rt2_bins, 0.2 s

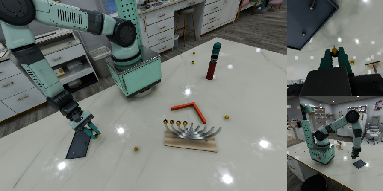R 201 -353 805, 47 21 -86, -40 92 0, 17. Camera 637 -253 1330, -67 29 -68, 51 84 -15

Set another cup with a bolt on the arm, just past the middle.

0 139 142 145 128 128 161 217
